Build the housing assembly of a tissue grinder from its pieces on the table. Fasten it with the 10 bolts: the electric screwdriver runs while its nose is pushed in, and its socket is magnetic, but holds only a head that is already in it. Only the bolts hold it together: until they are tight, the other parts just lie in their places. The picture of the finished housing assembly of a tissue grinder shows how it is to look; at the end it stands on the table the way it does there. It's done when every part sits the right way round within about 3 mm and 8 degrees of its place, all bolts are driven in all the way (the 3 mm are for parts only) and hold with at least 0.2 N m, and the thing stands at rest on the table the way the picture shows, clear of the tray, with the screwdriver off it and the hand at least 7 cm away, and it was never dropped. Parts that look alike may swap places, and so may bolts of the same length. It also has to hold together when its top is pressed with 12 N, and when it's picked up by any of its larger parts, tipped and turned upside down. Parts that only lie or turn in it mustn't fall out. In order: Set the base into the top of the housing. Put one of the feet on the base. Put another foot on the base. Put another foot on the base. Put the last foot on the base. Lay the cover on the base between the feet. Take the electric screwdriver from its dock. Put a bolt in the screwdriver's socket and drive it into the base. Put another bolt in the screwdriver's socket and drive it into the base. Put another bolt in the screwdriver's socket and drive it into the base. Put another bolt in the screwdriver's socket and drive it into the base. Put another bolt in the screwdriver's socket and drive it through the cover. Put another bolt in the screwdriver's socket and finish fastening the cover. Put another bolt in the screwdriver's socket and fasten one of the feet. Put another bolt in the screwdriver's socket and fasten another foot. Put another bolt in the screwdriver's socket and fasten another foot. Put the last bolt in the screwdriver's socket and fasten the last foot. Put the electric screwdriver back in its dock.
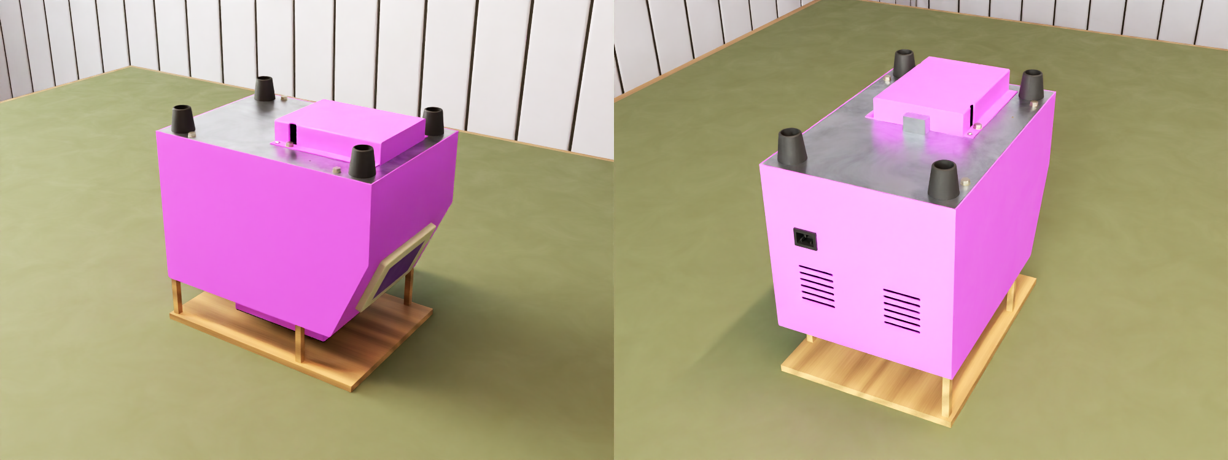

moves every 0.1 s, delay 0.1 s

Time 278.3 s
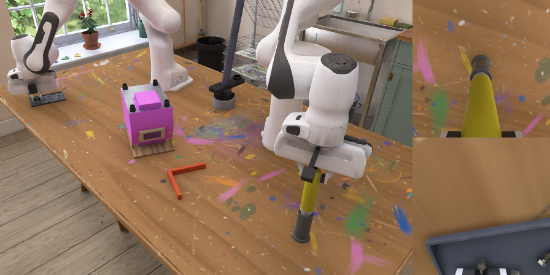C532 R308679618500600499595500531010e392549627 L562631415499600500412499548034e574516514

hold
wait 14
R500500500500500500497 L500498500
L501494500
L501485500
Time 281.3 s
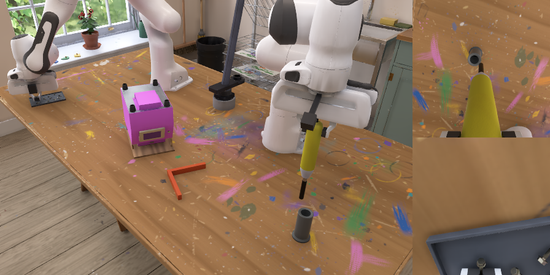C532 R308679618500600499595500531002e392549627 L557600419499600500413499549034e585516531

R500490500 L458481529500503500500
R502484499500501499500 L456480529500503500500
R504478498499503499500 L455481528500503500500
R510477492497508498500 L455481528500503500500
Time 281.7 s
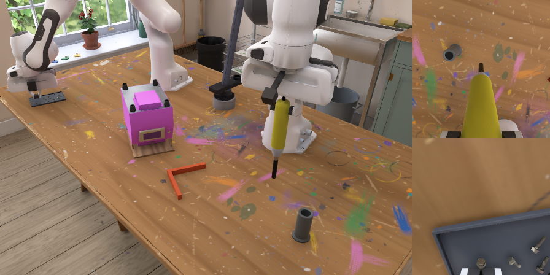C532 R308675617500600499595500530002e394546627 L540592431500600500415500553034e588517539

R518477483494515495500 L456481529501503501500
R528480473492522492500 L456480528501503501500
R534481466490528489500 L455482525
R537483461490531487500 L454484525500502500500
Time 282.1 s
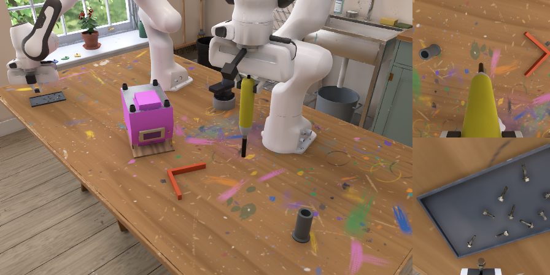C532 R315665611505599490600496509002e400538630 L521585444500600500417500556034e589518542

R537484459490532484500e517487501 L454485526500503500500
R538485458491532482500 L454484528
R539485461492531481500 L453483529501502501500
R539484462493530480500 L451483528500503501500
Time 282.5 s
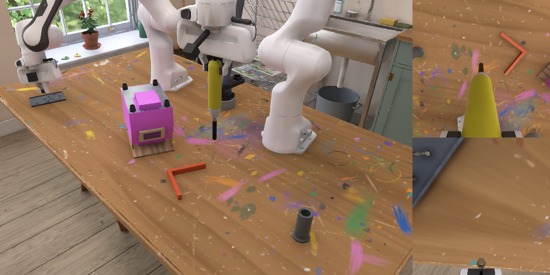C532 R331658594517594471589473464002e408532631 L502578455500600500419500558034e586517541

R539483462493529478500 L450488527500503500500
R539483461494528476500 L451492528500503500500
R539484461496527475500 L454495529
R539484459497526473500 L456495529500503501500
